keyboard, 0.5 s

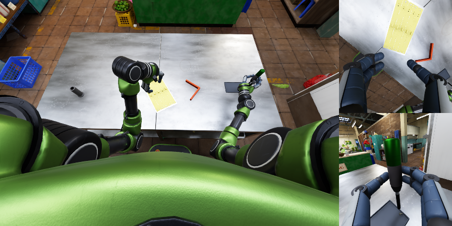R 577 662 509, 71 -1 70, 70 1 -71, 23, tips 0 -21 145, 12 19 146, -12 20 146. L -79 531 364, 4 99 16, 74 -14 66, 50, tips 0 34 145, 12 -33 146, -12 -32 146. Base. Camera 1577, 0 93 36, 100 0 0

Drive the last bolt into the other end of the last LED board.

R> d4 f12 k1 q18 x15
